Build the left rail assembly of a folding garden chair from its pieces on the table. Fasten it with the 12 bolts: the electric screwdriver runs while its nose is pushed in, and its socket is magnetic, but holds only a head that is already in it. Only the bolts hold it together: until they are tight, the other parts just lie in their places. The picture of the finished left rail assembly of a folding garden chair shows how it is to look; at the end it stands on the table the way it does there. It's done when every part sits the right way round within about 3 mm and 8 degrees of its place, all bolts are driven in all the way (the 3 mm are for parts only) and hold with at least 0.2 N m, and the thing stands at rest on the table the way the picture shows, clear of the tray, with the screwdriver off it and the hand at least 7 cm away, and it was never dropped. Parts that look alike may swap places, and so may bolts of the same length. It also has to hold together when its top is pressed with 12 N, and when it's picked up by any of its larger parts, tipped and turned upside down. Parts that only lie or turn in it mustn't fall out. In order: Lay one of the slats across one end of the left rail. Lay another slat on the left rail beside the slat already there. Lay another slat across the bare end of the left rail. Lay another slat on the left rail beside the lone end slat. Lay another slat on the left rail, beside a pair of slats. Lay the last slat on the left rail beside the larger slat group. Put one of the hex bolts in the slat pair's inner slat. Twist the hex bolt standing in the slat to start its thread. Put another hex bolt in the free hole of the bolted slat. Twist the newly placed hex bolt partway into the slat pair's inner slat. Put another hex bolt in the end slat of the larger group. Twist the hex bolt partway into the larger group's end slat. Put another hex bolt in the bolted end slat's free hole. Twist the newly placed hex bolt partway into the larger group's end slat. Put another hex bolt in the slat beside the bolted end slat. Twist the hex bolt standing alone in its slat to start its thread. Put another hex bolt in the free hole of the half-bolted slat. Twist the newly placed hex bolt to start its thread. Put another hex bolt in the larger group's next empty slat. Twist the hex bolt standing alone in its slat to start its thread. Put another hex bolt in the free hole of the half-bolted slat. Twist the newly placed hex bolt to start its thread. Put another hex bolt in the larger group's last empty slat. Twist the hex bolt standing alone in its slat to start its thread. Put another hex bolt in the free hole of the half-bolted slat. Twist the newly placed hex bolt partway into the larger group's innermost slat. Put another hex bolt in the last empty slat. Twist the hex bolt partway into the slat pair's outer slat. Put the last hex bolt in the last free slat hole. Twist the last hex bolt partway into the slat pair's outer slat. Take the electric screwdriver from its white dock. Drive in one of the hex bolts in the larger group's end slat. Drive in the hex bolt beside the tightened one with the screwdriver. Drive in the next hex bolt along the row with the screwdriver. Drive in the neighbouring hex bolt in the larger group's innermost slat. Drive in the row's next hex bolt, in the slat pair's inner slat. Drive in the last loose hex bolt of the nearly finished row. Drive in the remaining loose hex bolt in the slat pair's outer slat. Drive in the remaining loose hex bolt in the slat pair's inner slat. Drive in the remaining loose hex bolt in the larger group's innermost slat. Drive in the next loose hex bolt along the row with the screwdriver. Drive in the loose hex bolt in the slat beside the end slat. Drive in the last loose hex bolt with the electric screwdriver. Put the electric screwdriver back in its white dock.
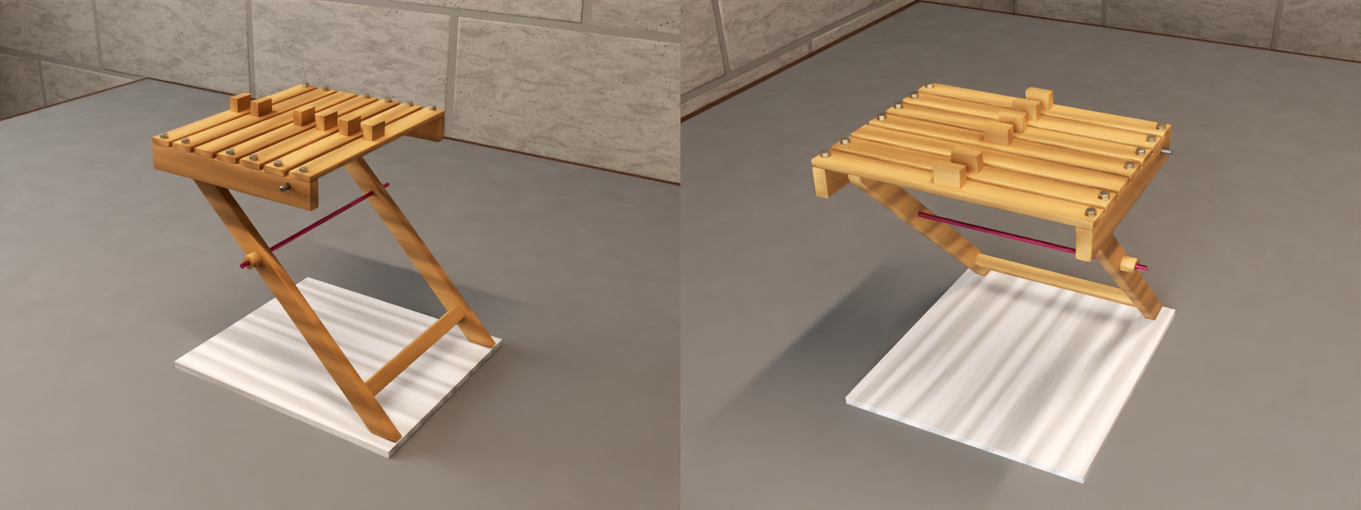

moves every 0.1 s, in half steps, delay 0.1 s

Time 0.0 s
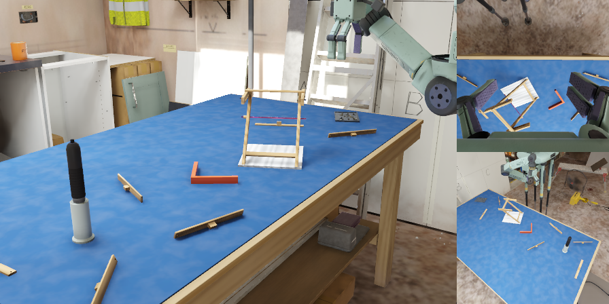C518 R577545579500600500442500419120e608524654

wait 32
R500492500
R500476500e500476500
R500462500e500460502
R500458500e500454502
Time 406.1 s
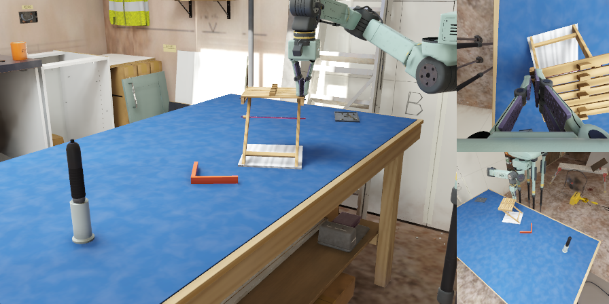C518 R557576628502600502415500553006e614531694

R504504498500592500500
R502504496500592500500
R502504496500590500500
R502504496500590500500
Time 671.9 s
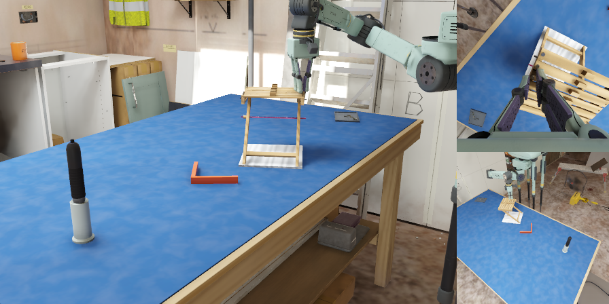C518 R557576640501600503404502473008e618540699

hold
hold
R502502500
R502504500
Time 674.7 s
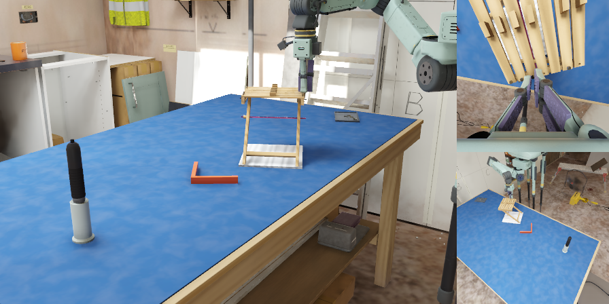C518 R559576638502600498541501591005e632512691

hold
R500504500500502500514
R500504500500502500506
hold
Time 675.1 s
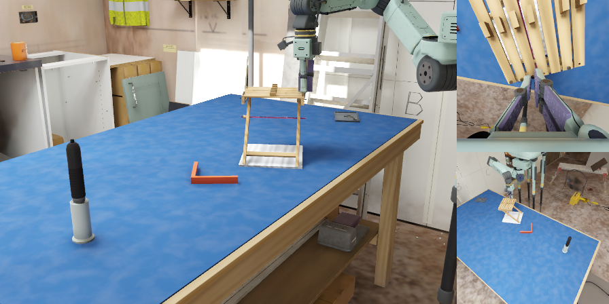C518 R559576638502600498541501591008e632512691

R500500498
R500500498500498500500
R500498500500488502500
R500496502502474502500
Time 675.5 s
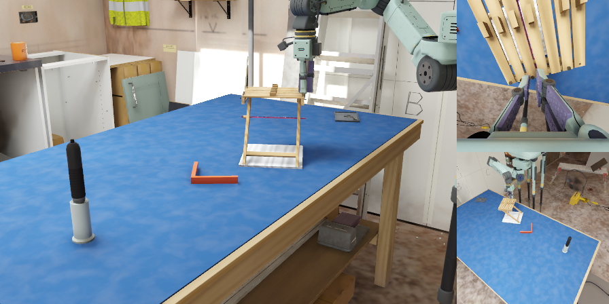C518 R559576638502600498541501591012e632512691

R502496504502454500500
R500500504500440500500
R498502504500432500500
R500500504500428500500
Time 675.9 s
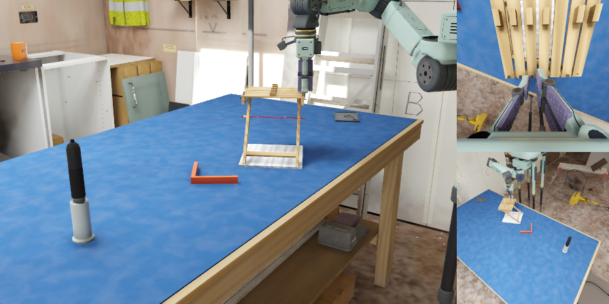C518 R559576639502600499512501599012e630516693

R500500504500430500500
R498500504500430500500
R498502502500428500500
R498502502500430500500
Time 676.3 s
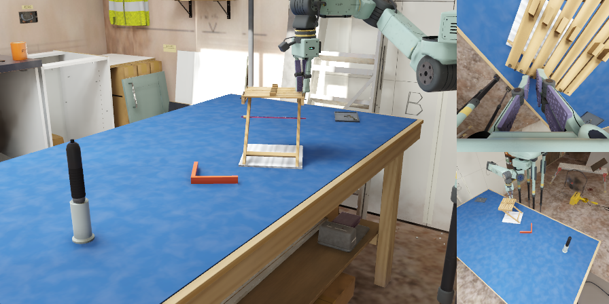C518 R559576640502600500455501589012e626525697

R498500502500430500500
R498500502502430500500
R498500502502430500500
R496500502500428500500
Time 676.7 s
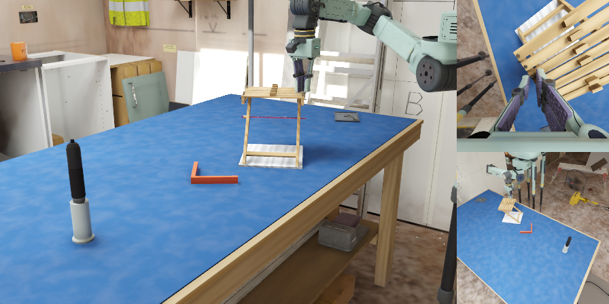C518 R558576640502600501416501555012e623532699

R496500502500430498500
R496500500500430498500
R496500498500430500500
R496500500500432500500
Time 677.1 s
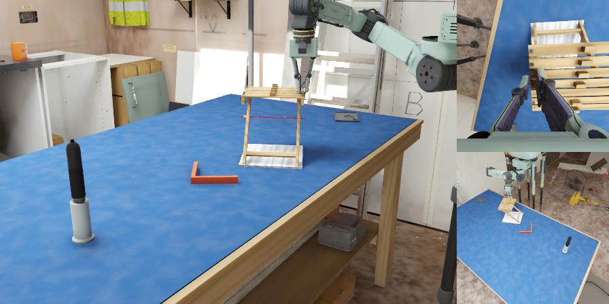C518 R558576640502600502401502513012e620536699

R498502500500448500500
R498500498500468500488
R500500500
R500500500500496500500
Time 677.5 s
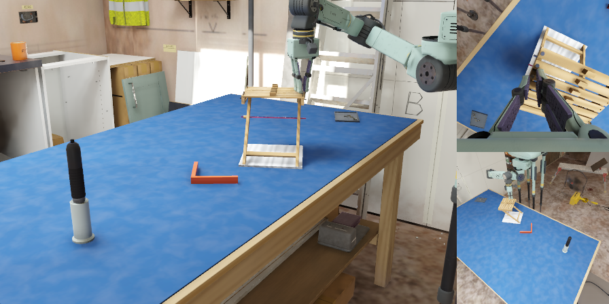C518 R557576640501600502403501475010e618540699

hold
R500502500
hold
R500504500
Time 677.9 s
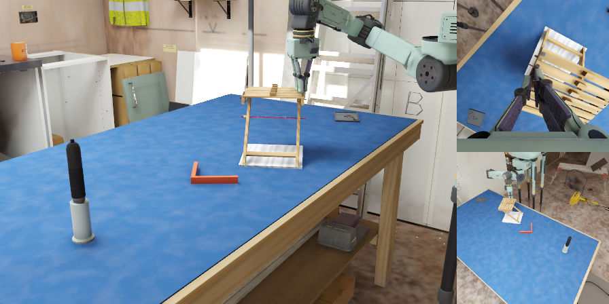C518 R557576640501600502404501473005e618541699

hold
hold
hold
R500504500500504500500
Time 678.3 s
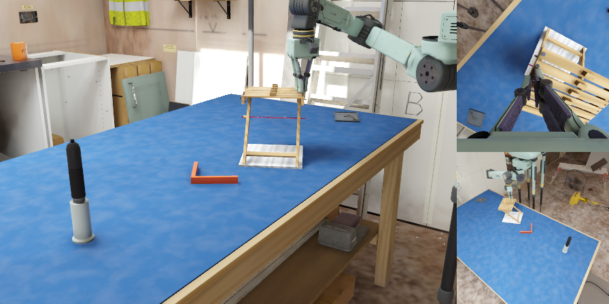C518 R557576640501600502404501473005e618541699

R502504500502532500500
R504502500502566500500
R504504500500584500500
R504504500500590500500
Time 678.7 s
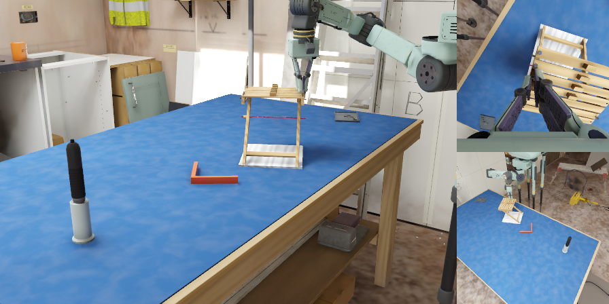C518 R558576640501600502400501504005e621536699

R504504500500588500500
R504502498500590500500
R502504498500592500500
R502504498500592500500
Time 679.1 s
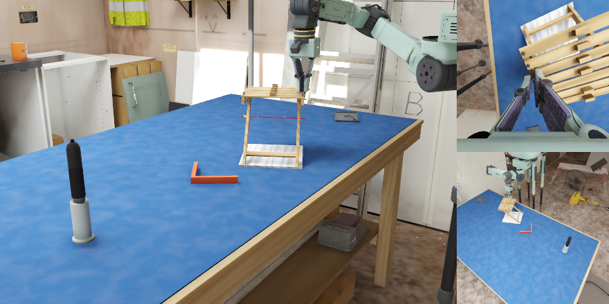C518 R559576640502600501417501556005e623531698

R502504498500590500500
R500504496500590500500
R500504496500588500500
R498504496500590500500
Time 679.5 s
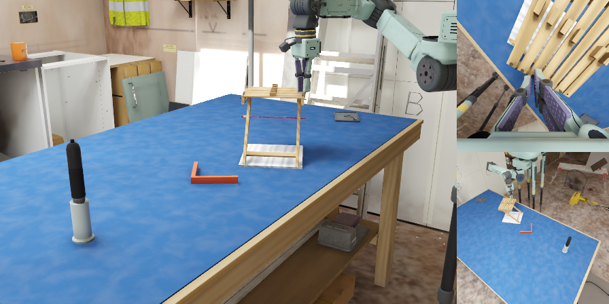C518 R559576639503600499477501597005e629520695

R498504498500590500500
R498502498502586500500
R498500500502558500500
R498496500
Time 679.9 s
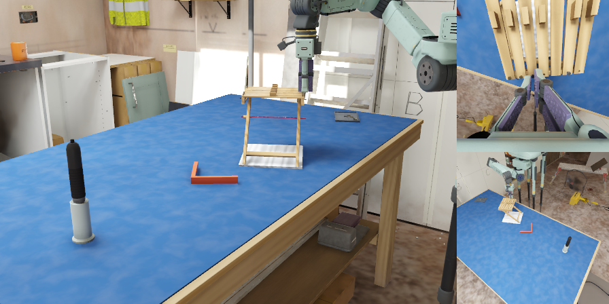C518 R559576638502600498537501593005e632512691

hold
hold
hold
hold
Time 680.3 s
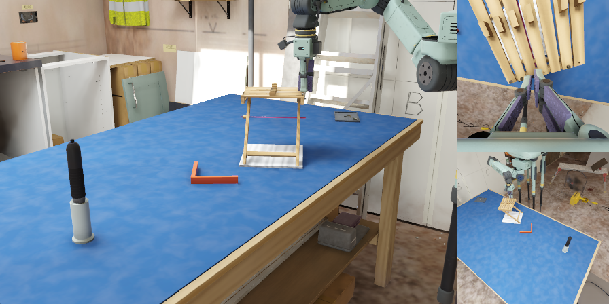C518 R559575638502600498541501591005e632512691

hold
hold
hold
hold
